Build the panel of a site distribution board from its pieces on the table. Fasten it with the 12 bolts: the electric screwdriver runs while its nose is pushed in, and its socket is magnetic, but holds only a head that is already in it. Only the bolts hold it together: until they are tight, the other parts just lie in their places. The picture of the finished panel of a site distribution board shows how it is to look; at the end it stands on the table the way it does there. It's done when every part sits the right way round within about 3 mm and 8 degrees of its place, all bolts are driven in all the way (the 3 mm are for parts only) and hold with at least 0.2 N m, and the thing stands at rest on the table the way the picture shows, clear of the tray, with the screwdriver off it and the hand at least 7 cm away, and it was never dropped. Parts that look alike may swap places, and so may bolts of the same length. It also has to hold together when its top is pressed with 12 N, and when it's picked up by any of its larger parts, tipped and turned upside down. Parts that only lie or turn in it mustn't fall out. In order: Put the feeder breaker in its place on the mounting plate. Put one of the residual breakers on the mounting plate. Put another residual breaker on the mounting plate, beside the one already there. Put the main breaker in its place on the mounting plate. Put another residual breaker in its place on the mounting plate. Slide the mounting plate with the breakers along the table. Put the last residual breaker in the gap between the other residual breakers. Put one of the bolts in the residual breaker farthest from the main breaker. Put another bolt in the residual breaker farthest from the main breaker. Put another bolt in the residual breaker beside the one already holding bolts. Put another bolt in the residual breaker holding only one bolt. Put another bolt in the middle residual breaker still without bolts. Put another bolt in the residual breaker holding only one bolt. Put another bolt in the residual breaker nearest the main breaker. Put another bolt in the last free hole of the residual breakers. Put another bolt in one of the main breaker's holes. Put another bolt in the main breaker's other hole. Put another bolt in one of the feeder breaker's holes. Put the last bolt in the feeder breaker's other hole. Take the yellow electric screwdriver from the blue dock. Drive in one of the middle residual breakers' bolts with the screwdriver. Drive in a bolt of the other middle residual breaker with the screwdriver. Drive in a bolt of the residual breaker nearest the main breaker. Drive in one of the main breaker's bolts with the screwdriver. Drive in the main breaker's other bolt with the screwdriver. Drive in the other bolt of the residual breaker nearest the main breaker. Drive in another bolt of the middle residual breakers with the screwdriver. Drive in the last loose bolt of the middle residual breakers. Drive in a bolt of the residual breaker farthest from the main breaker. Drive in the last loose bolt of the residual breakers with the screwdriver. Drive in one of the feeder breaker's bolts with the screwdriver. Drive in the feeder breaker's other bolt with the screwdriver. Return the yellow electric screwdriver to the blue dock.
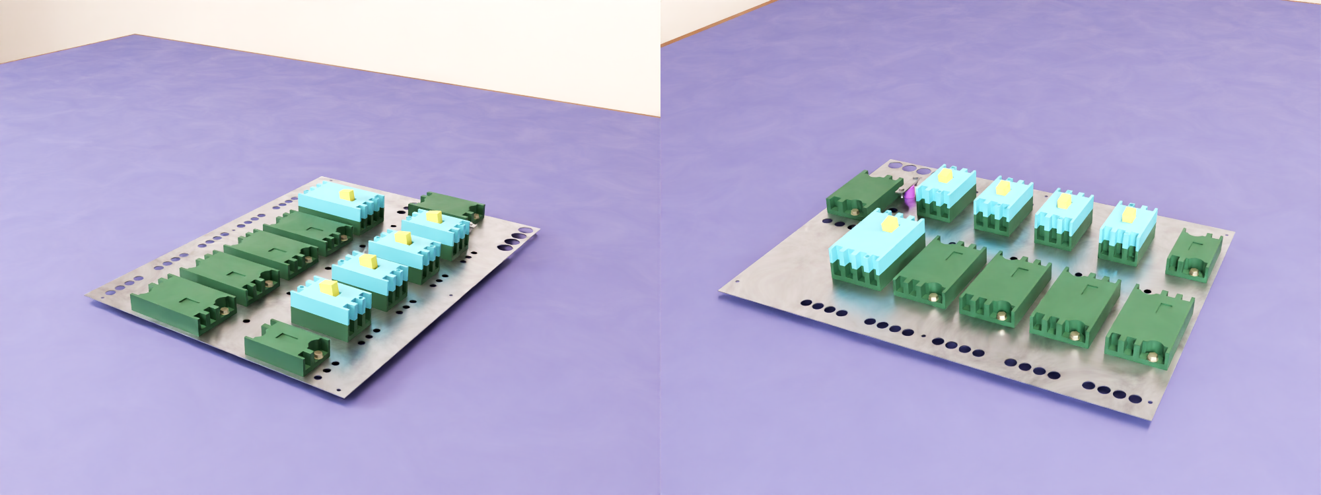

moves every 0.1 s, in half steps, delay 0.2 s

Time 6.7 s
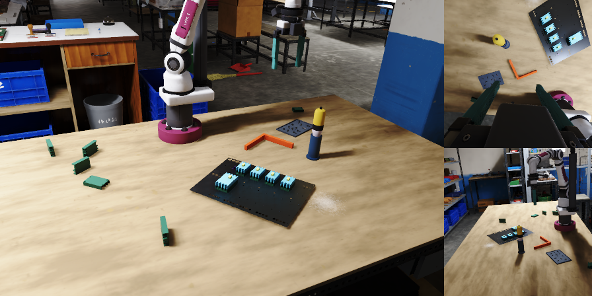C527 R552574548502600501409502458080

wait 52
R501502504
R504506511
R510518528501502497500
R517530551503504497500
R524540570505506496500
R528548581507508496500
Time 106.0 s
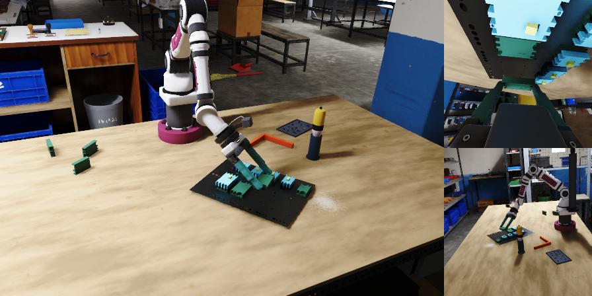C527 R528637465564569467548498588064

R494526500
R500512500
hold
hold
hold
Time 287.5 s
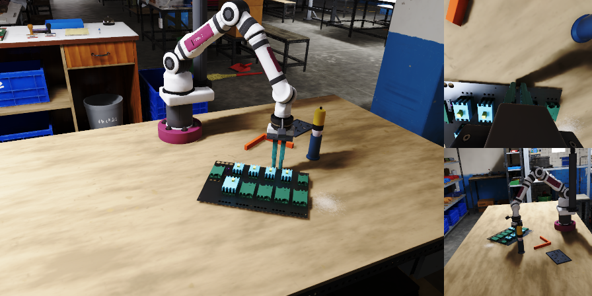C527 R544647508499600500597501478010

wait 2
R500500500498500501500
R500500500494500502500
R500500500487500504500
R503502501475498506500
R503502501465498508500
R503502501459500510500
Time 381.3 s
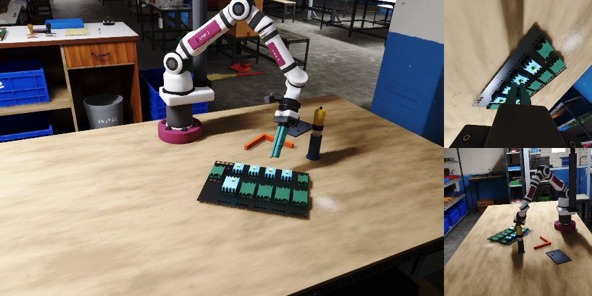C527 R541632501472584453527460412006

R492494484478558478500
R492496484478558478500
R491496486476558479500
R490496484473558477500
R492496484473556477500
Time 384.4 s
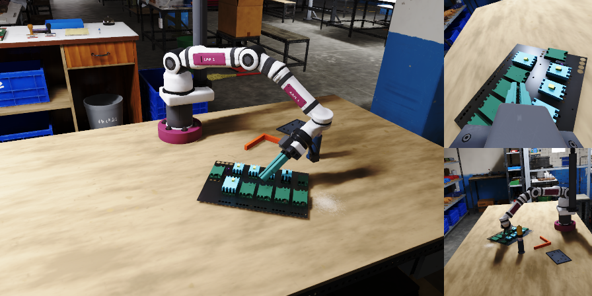C527 R530639477432563462474527593006

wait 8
R500502500
R500506500
R500510500
R500514500
R500512500
R500510500
hold
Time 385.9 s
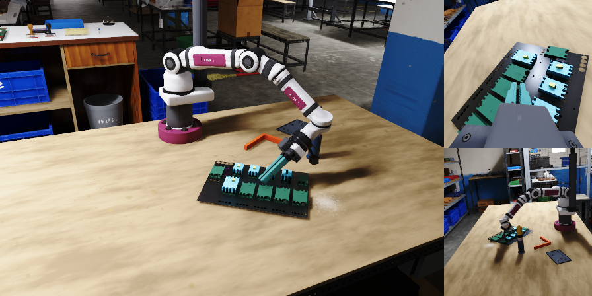C527 R530642477432563462474527593006

R500502500
hold
hold
hold
hold
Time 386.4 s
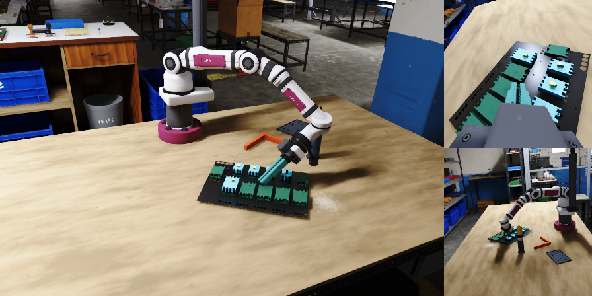C527 R530642477432563462474527593006

hold
hold
hold
hold
R500500500500502500514
R500500500500502500504
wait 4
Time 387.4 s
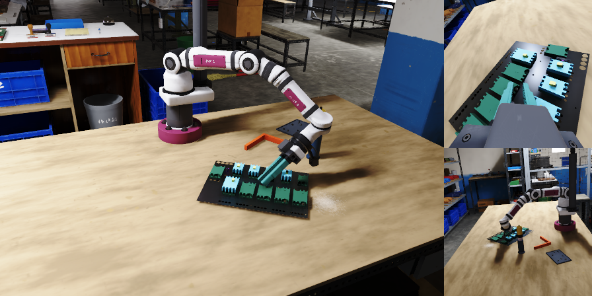C527 R530642477432563463475527593011

hold
hold
hold
hold
hold
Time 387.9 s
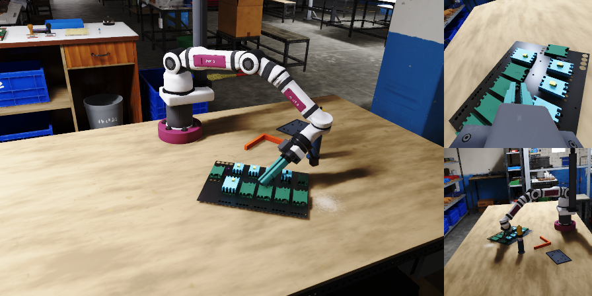C527 R530642477432563463475527593010

hold
hold
hold
hold
hold
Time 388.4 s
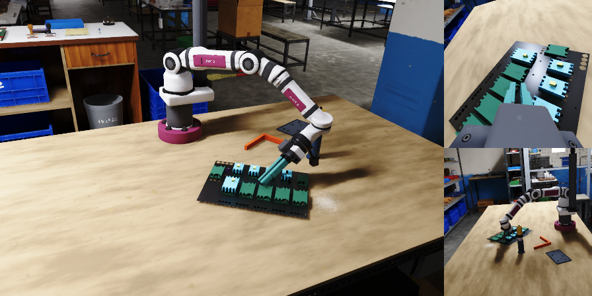C527 R530642477432563463475527593010

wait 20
R500498500
R500492500
R502482506503498497500
R505470515508494491500
R510460530513490483500
R517452551522484471500
R526448569530478464500
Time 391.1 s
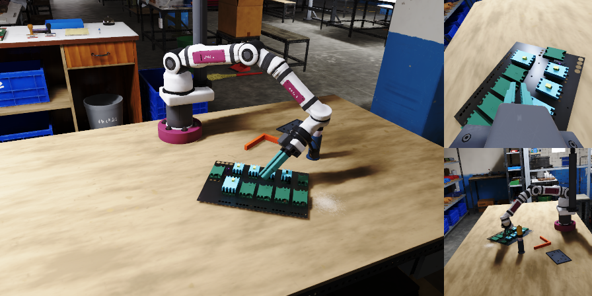C527 R531636480438569463472524593010

R529450581534472463500
R533452586534468463500
R532454588535466467500
R533462590533464472500
R534470594529462480500
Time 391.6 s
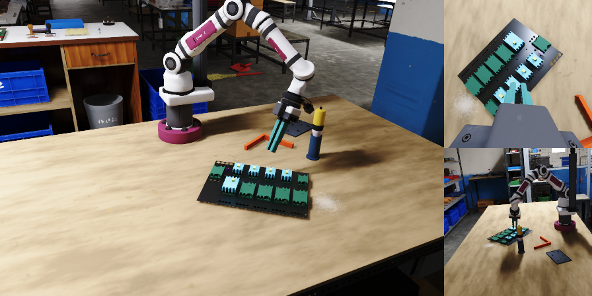C527 R539623502474593475452510587010

R535480596523458486500
R536492600516456492500
R536502602513456496500
R536506602512456498500
R538506599510454499500
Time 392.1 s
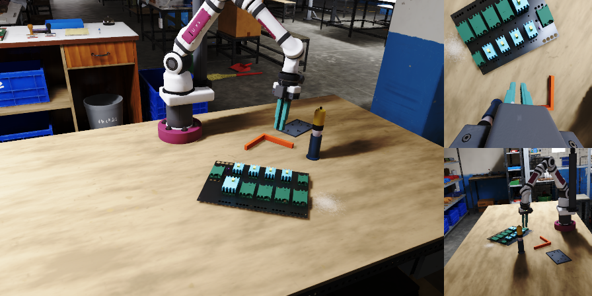C527 R549619528493599486423504563010

R538506599508454499500
R538508601508456499500
R538512599510456499500
R537520597508456499500
R536530595506460500500
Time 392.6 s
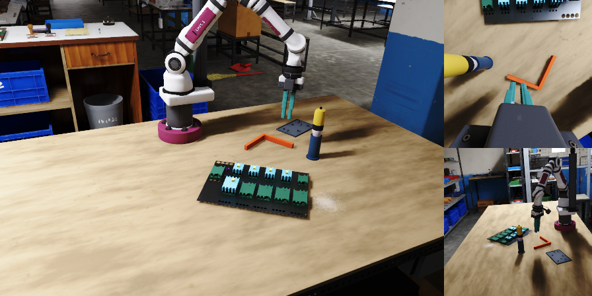C527 R559621555498599490404501527010

R536540593506462500500
R535548590506462498500
R532552588506464498500
R533554586508466499500
R531552578510470499500
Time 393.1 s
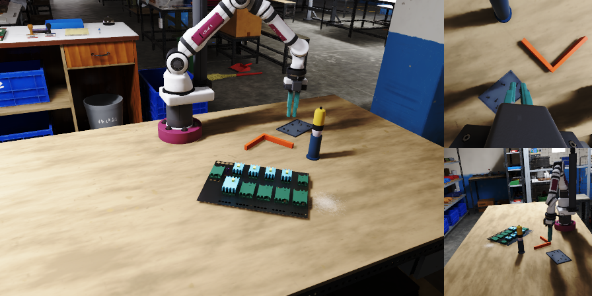C527 R568632580501600493400500492010

R526548563510474499500
R518540547510482499500
R511526526506490498500
R506514511
R503506503502498499500
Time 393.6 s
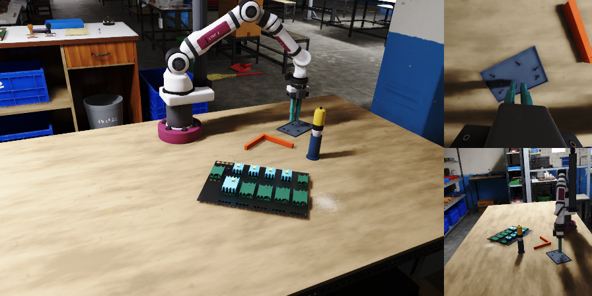C527 R574643595501600500404501472010

hold
R500500500
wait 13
R500502500
R499506503
R499510504
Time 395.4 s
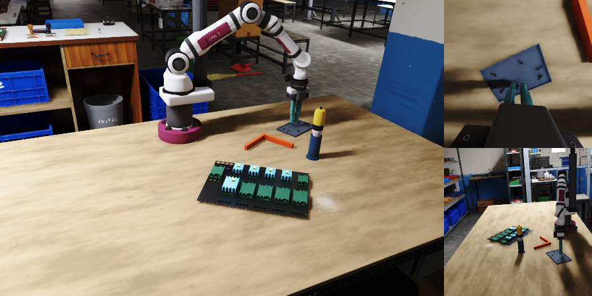C527 R574644595501600501404502471010

R499516504
R499518503
R498512501
R500506500
hold
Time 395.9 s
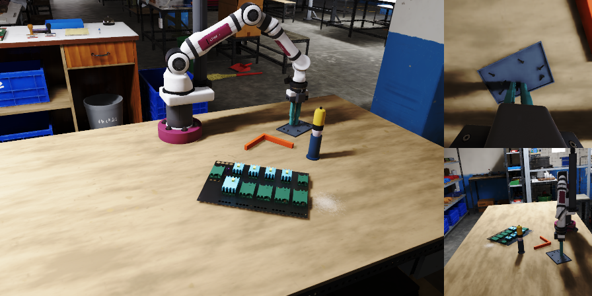C527 R574647596501600500404501471010

R500502500
hold
hold
R500500500500500500490
hold
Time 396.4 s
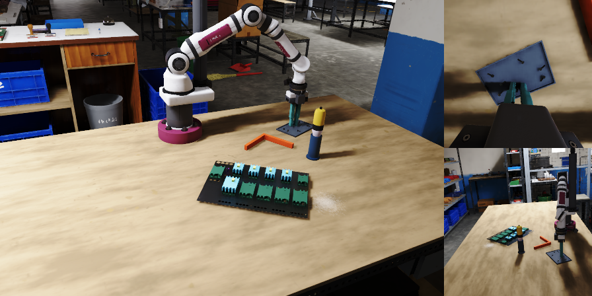C527 R574648596501600501404502471010

hold
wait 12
R500498500
R500496500
R499492496500498500500
R494486487500490500500
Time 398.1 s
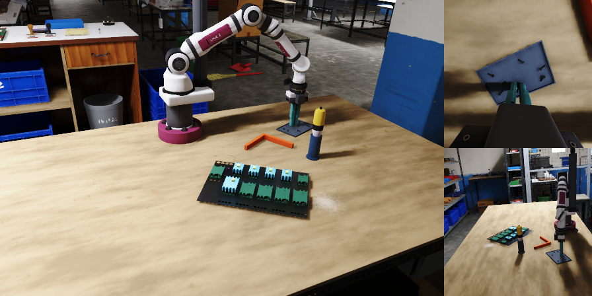C527 R574648596502600501404502471006

R485480474500480500500
R469476453500466500500
R460478438500452500500
R454482427499442503500
R450484422499436503500
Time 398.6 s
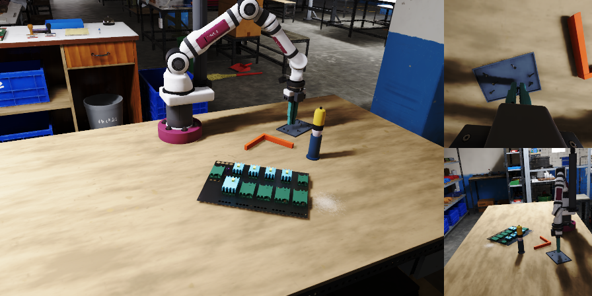C527 R568642587503600502414503449006

R448484422499434503500
R452486426496432501500
R463488428496434501500
R472490429499434503500
R476494430499434503500
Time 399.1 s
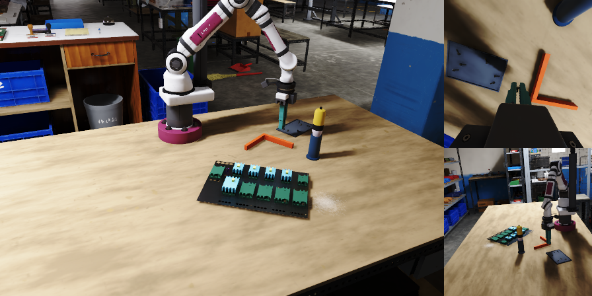C527 R556638567502600502459503409006

R477496432498434501500
R478496434498432501500
R476496436498432501500
R476498436498432501500
R480498435498434501500
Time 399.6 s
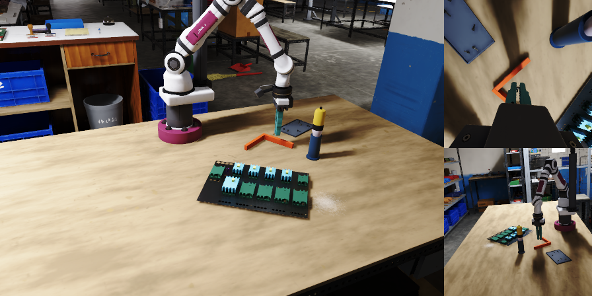C527 R549637550500600503521503402006

R486500433497434499500
R493504429497434499500
R498508425498434501500
R502510423498434501500
R505512422497436499500
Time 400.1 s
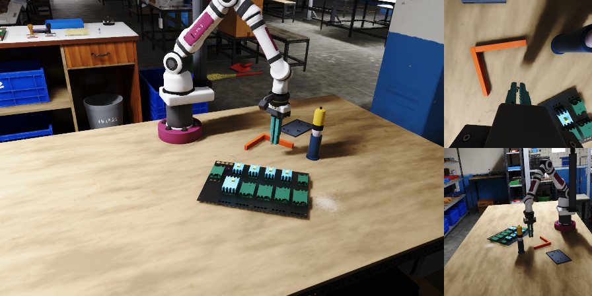C527 R544638529498600502578503437006

R505514422497440499500
R504518435497452499500
R503520453497466499500
R501516472497480499500
R501510489
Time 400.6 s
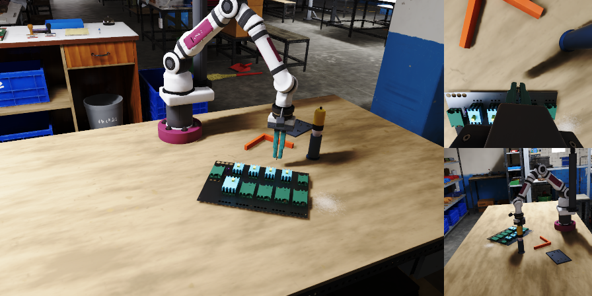C527 R545642513498600501597502474006

R501506496
hold
R500500500
hold
hold
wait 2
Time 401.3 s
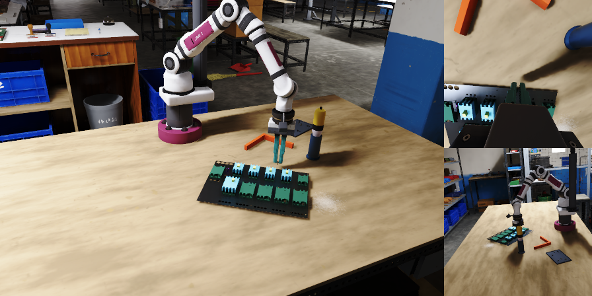C527 R545643511499600500597501478006

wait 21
R499500498
R499502496
R497508492
R497512486
R497512484
R497512491
R498510494
hold
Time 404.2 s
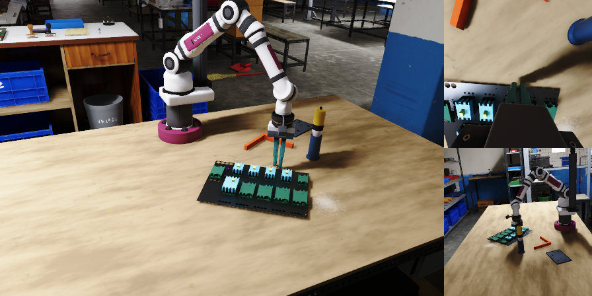C527 R544646508499600501597501478006

hold
R500500500
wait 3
R500500500500500500514
R500500500500500500504
hold
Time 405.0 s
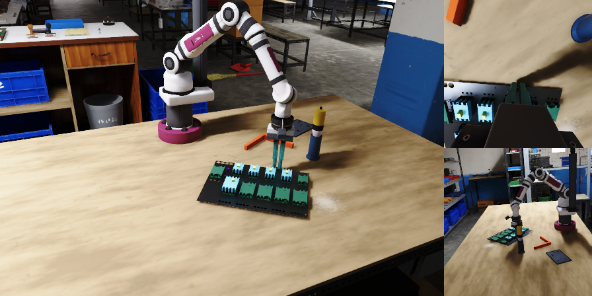C527 R544647508499600500597501478006

hold
hold
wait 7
R500500500494500502500
R500500500487500504500
R503500501475498506500
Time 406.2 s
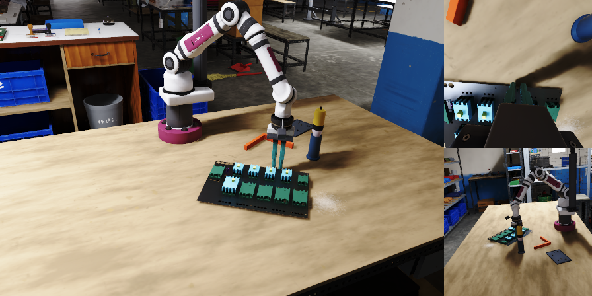C527 R544647508498600499597501478010

R503502501465498508500
R501502502459500510500
R500500500459500510500
R499502498463500508500
R499502498467500507500
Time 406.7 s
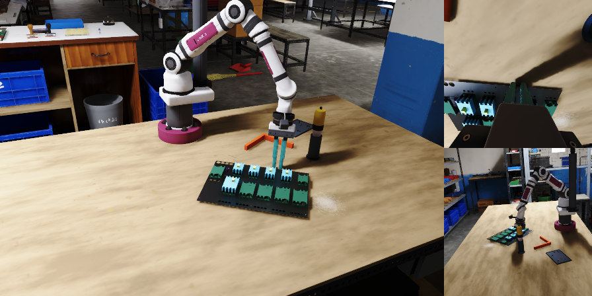C527 R544647508491594468598502478010

R500500500476500504500
R498502501488500502500
hold
R500500500498500501500
hold
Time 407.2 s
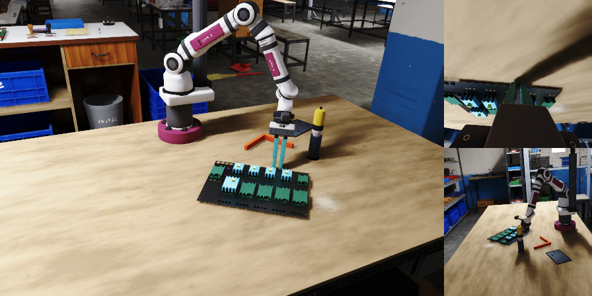C527 R544648508488587452598501478010

hold
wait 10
R499500498
hold
hold
hold
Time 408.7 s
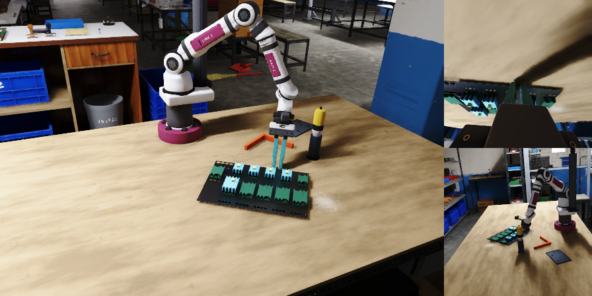C527 R544648508488586451597501478010

hold
hold
R500500500500500500490
hold
hold
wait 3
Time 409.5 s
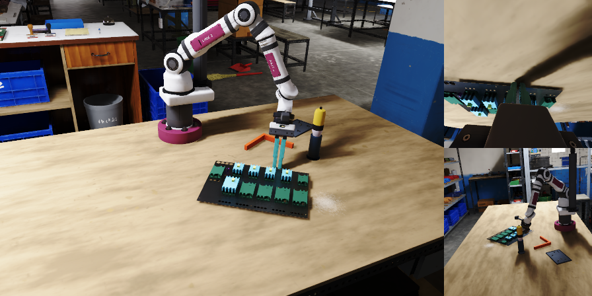C527 R544648508488586451597501478006

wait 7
R500498500
R500494500
R499486498501502497500
R497472492504504494500
R497456484511510490500
R494438470519520481500
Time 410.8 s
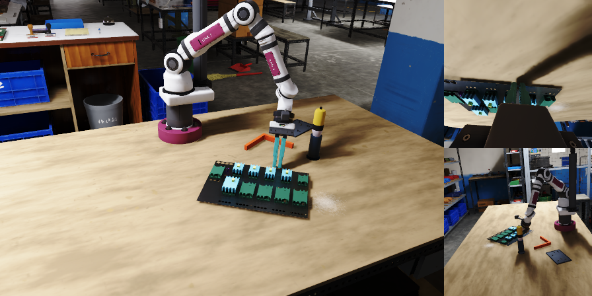C527 R544645508489587452597500477006

R492426458527528474500
R490424451532534470500
R490430444537538466500
R489444442539538466500
R489462442539538466500
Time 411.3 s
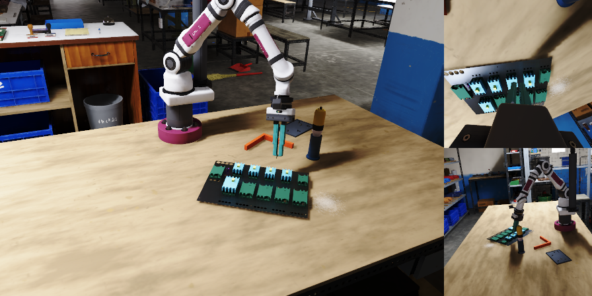C527 R542626496503598479585486449006

R487478443541540465500
R487490443543540466500
R485498444543538466500
R483508444544536468500
R485526444545536470500
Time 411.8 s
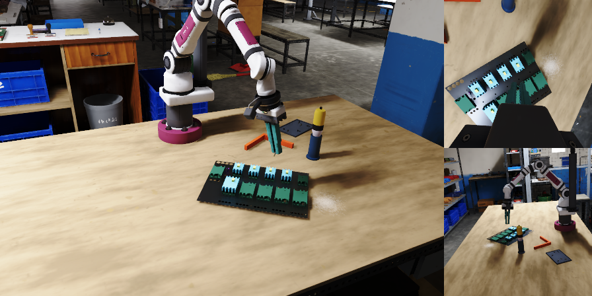C527 R539620482529595509559490420006

R485544444547536469500
R486560446545532472500
R488568451540528476500
R492566465532522481500
R496554476521514487500
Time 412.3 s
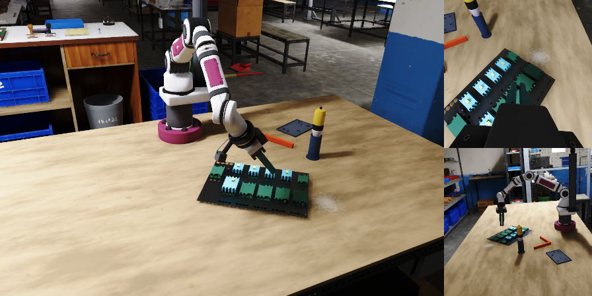C527 R535629467559574533532516407006

R498534488511506494500
R499518496504504499500
hold
R501504502
hold
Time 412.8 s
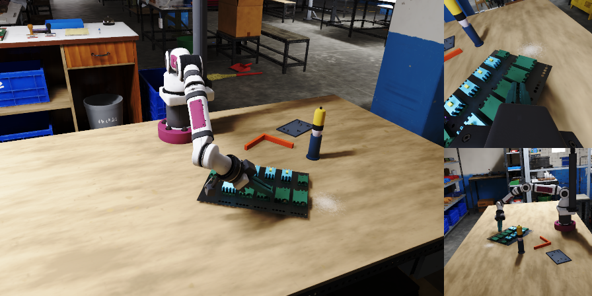C527 R534639462569563537525527407006

hold
hold
R500500500
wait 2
R500502500
R500504500
R500510500
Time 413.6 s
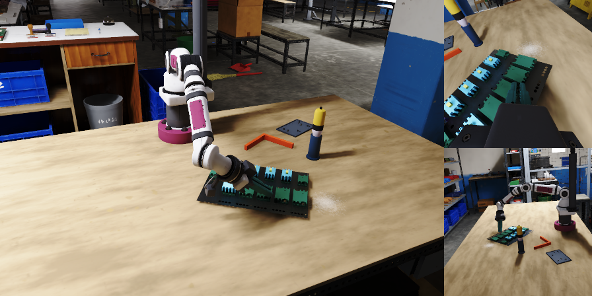C527 R534639462568563537525527407006

R500512500
R500512500
R500510500
R500508500
hold
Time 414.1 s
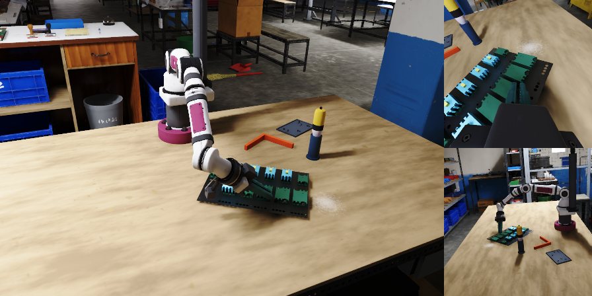C527 R534642462568563537525527407006

R500504500
hold
hold
hold
hold
